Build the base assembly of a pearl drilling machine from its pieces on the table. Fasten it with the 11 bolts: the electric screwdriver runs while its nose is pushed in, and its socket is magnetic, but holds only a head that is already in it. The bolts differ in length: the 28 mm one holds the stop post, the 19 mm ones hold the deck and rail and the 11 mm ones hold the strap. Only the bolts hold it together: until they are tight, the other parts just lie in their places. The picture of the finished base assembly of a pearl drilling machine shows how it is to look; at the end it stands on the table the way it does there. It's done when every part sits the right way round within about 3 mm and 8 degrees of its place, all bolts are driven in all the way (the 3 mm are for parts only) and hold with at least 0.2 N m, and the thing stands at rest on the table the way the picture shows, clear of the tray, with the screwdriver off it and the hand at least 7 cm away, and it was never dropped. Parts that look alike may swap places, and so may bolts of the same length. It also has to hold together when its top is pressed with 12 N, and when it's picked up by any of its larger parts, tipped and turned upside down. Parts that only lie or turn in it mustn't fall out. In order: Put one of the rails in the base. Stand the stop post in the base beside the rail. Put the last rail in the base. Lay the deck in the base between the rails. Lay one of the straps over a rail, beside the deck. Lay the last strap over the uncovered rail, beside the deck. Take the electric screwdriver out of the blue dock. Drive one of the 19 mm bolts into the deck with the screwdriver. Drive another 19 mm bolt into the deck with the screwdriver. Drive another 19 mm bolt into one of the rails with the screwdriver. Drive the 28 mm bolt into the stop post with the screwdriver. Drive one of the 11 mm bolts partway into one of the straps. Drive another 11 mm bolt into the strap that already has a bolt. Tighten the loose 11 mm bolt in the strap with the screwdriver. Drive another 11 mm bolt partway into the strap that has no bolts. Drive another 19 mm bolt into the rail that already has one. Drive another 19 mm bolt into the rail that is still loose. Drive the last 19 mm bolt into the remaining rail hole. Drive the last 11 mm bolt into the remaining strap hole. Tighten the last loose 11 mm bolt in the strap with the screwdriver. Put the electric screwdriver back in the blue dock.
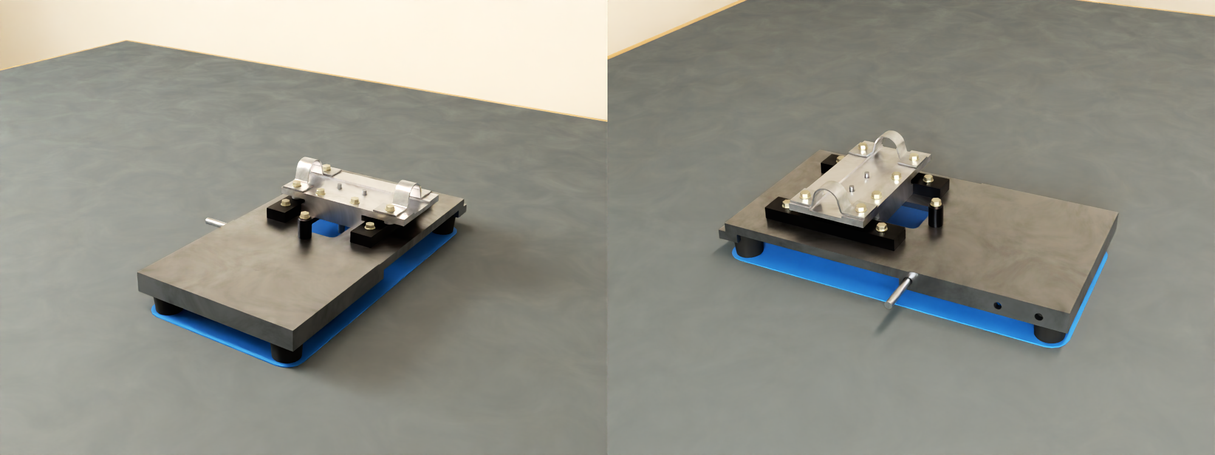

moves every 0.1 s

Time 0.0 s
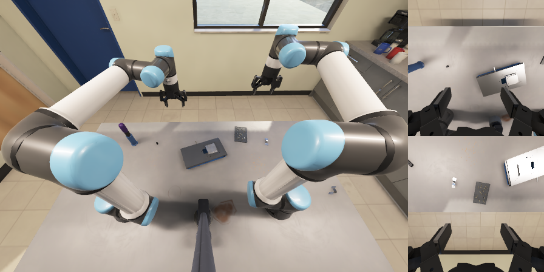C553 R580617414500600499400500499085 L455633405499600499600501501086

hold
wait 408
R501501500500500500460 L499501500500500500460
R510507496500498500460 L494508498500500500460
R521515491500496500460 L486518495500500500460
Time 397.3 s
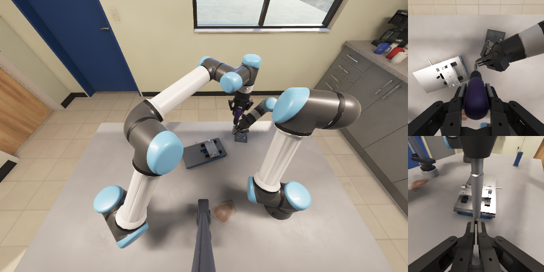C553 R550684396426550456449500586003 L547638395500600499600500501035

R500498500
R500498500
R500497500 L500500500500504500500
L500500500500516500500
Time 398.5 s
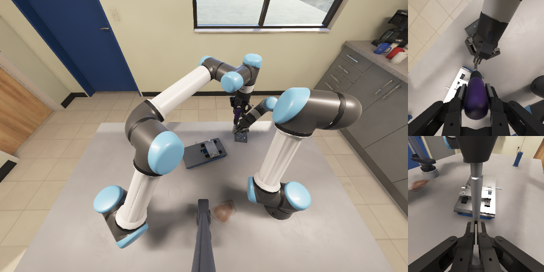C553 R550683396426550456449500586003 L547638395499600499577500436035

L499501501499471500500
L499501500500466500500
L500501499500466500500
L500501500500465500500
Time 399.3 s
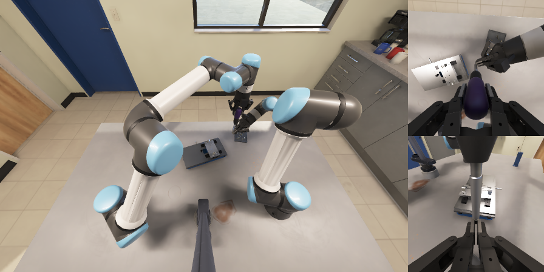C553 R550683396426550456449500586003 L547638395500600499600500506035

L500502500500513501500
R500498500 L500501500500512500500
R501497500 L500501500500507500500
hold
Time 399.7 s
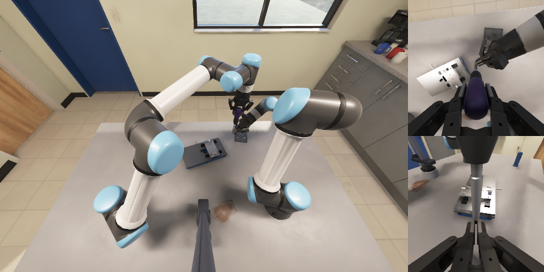C553 R550683396426550456449500586003 L547637395500600499600500490035

R500499500 L500502500500501500500
R500501500
R500501500
hold
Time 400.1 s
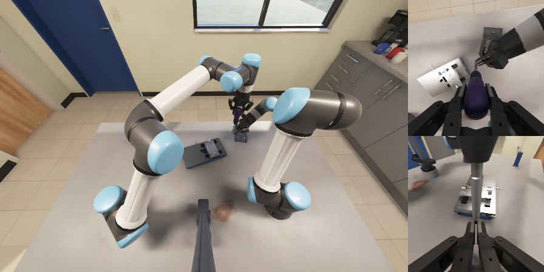C553 R550683396426550456449500586003 L547638395500600499599500490035

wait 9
R501500500
R500505500 L500500500501496500500
R500510500 L500498500501492500500
R499511499 L500496500500492500500
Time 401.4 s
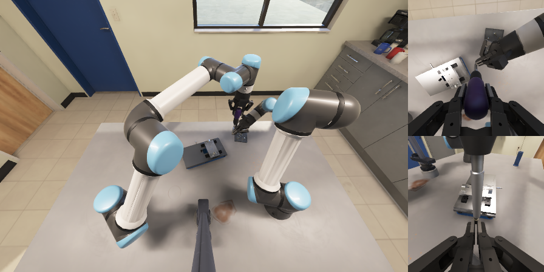C553 R550686396425549455449500586003 L547638395500600499600500496035

R499510499 L500496500500494500500
R499507499
L500498500500499500500
hold
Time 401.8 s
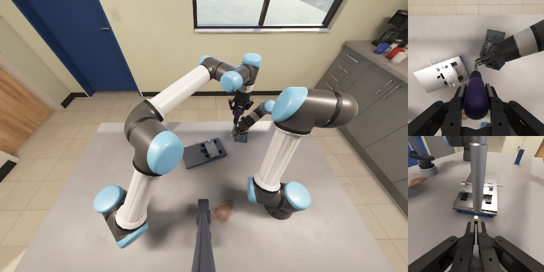C553 R549689396425550455449500586003 L547637395500600499600500501035

hold
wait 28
R500498500 L500500500
R501495501
R501494502 L500500500
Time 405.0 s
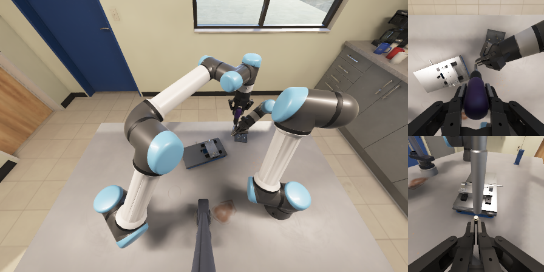C553 R549688396426550456449500586003 L547637395500600499600500501035

R501494501 L500500500
R500495501
R500496501 L500500500
R500497500
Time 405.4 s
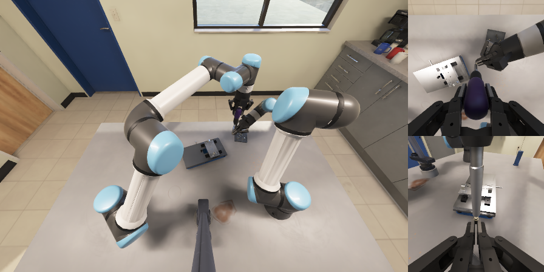C553 R550685396426550455449500586003 L547638395500600499600500501035

R500498500 L500500500
R500498500 L500500500
L500500500
R500499500
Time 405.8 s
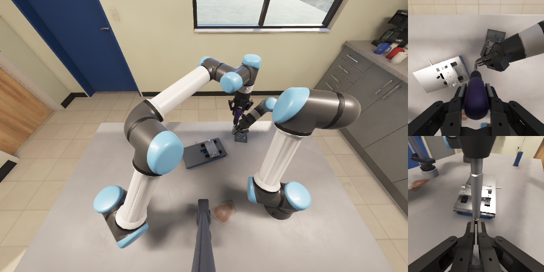C553 R550685396426550456449500586003 L547638395500600499600500501035

R500498500
R500497500
L500499500500501500500
R500498500 L500500500500511500500
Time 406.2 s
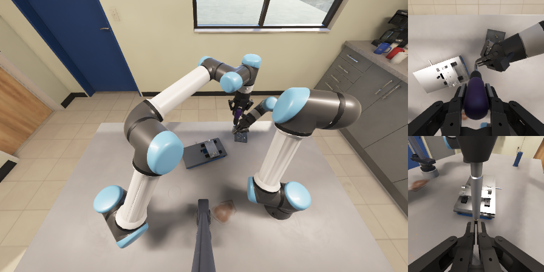C553 R550684396426550456449500586003 L547638395500600499600500501035

L501500500500524500500
R500499500 L501500500500530500500
L500501500500531500500
L500501499500532500500
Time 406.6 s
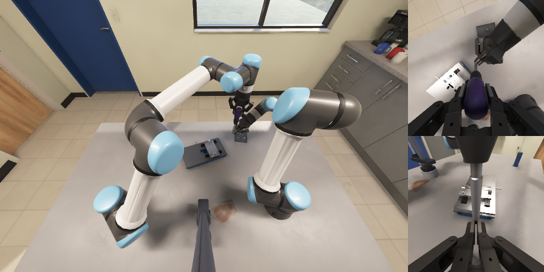C553 R550684396426550456449500586003 L547638395500600499592500460035

L500500499500531501500
L500500500500521501500
hold
L499500500500489500500
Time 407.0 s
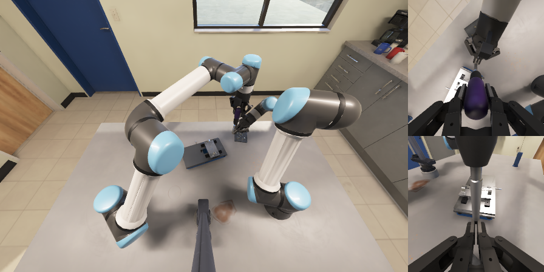C553 R550683396425550456449500586003 L547638395500600499575499434035

L499498499500474501500
L500498500500468501500
L499499500500466501500
R500499500 L499499500500466500500
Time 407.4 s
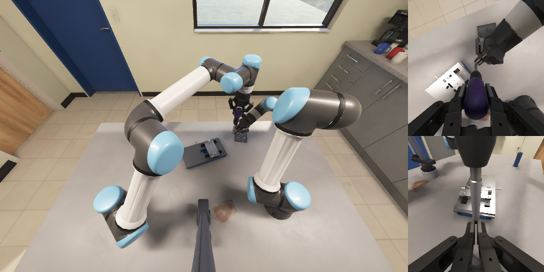C553 R550683396425550455449500586003 L547638395500600499597500474035

L499498500500467500500
L500499501500478501500
hold
L500500500500505500500
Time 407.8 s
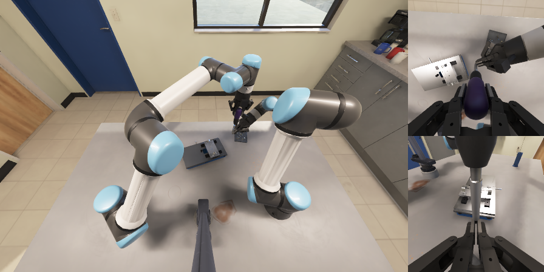C553 R550683396426550456449500586003 L547638395500600499600500506035

R500499499 L500499500500512500500
R500498500 L500499500500512500500
L500500500500509500500
R500499500 L500500499500505500500
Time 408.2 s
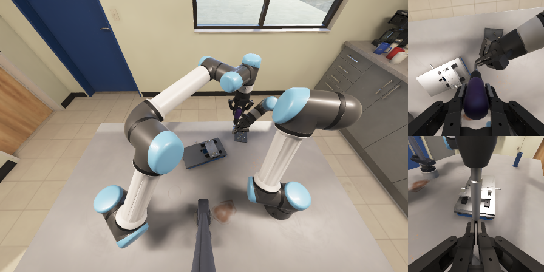C553 R550683396426550456449500586003 L547638395500600499600500491035

hold
R501500500
R501501500 L500501500500500500500
R500501500
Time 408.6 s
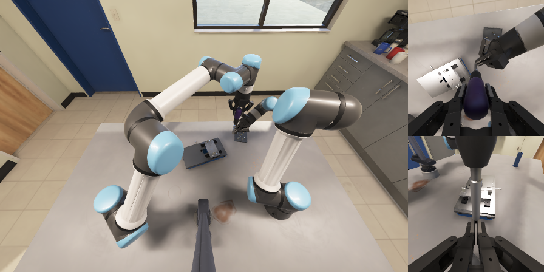C553 R550683396426550456449500586003 L547638395500600499599500489035

hold
R500500500
hold
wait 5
R500500500500500500514
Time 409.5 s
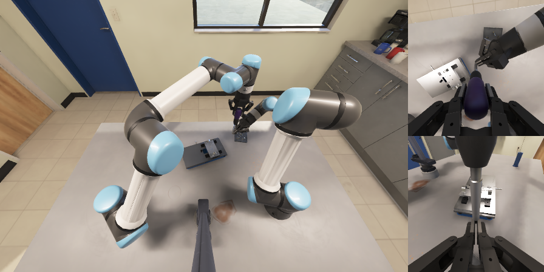C553 R550683396426550455449500586006 L547638395500600499599500489035

R500500500500500500512
hold
hold
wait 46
R501500500500501499500
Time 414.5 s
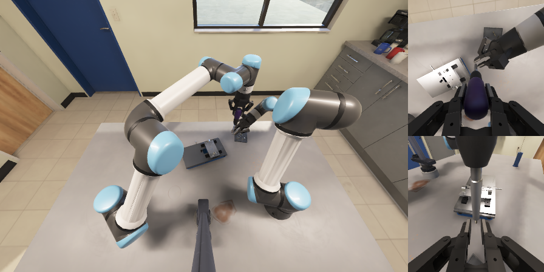C553 R550683396426550455449500586018 L547638395500600499599500489035

R506501504497505492500
R513502508493509484500
R518503511492514477500
R521504513491518473491 L499499499
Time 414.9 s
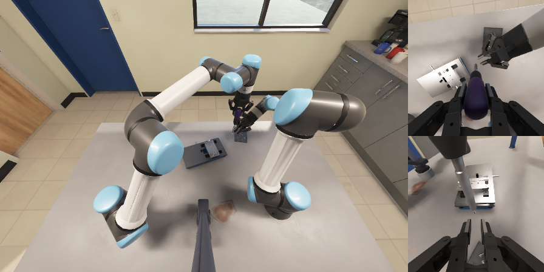C553 R555684399432562460463518591018 L547638395500600499599500489035

R520506515492520472500 L490500494500499500500
R517510517493521473500 L479501487500498500500
R515513519495523473500 L468502480500497500500
R514515520497525474500 L462503476500497500500
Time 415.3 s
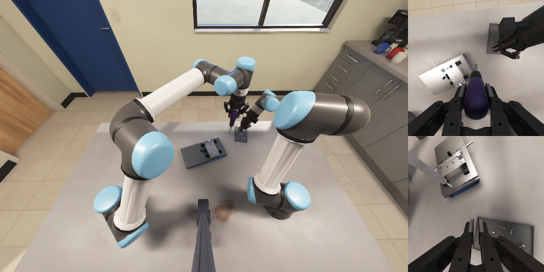C553 R563689407451582470504537593008 L538639390500600499600500492035

R513514519499526475500 L461502475500497500500
R513514519500527476500 L460502474500497501500
R513514520502528477500 L460502474500496501500
R513515520503529478500 L459503474500496501500
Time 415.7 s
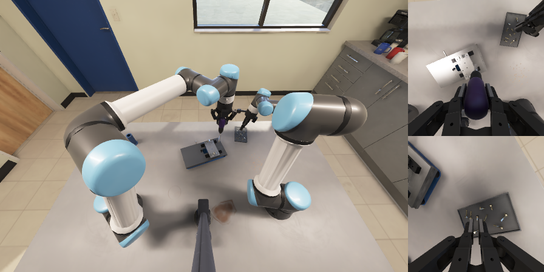C553 R569695415473595484552528580008 L521641378500600500600500497035

R513515519505529479500 L461505476500497500500
R513515517507527481500 L465508479500497500500
R509516513507520486500 L477512485
R505519508505513491500 L489516492
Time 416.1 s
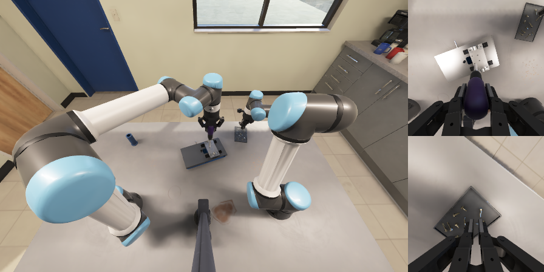C553 R574702423496600497584505554008 L506645369501600500600499501035

R503513504502506496500 L497511498
R501505501
L500499500
hold
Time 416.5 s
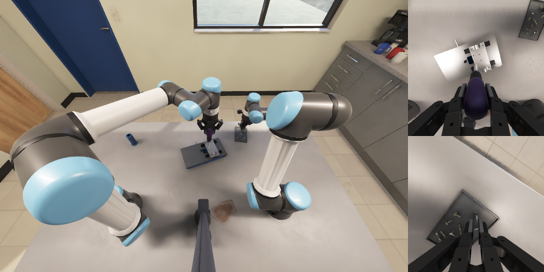C553 R575705424499600499587501550008 L505648369500600500600500501035

L500499500
R500500500
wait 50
R500502500
R500506501 L500500500
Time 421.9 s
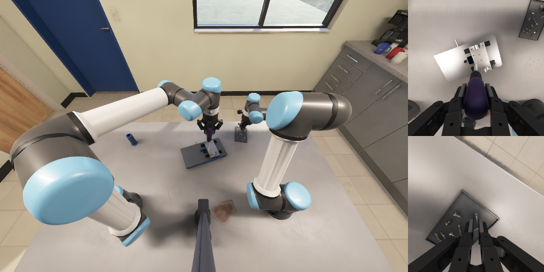C553 R575706424499600499587501550008 L505648369500600500600500501035

R500508501 L500501500
R500506501 L500501500
R499504500 L500501500
R499503500
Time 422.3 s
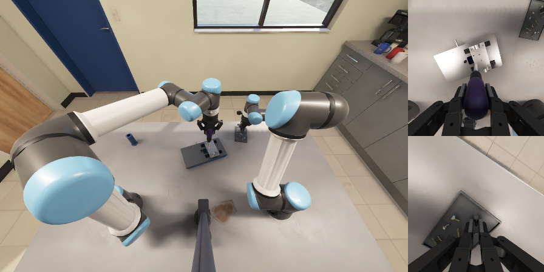C553 R574708424499600499587501550008 L505649369500600500600500501035

R500503500 L500500500
R501502500 L500501500
hold
R500502500 L500500500
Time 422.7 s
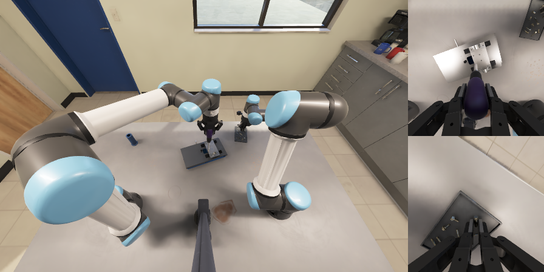C553 R575709424499600499587501550008 L505650369500600500600500501035

L501500500
hold
L500501500
hold
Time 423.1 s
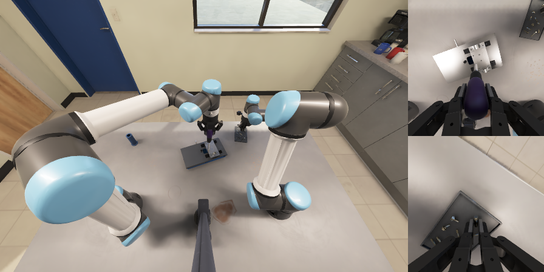C553 R575709424499600499587501550008 L505650369500600500600500501035

L499501500
L500501500
L500501500
hold
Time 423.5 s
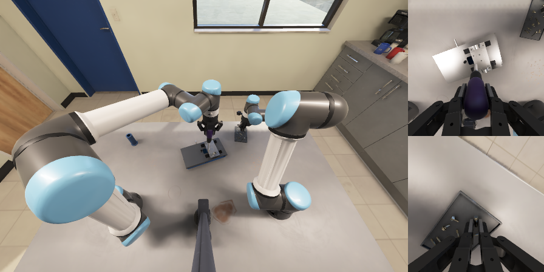C553 R575709424499600499587501550008 L505651369500600500600500501035

hold
hold
hold
hold
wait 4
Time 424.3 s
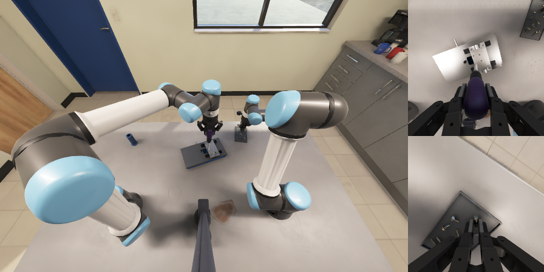C553 R575709424499600499587501550008 L505651369500600500600500501035

R500501500
R500500500 L500502500
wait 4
R500500500500501500492
hold
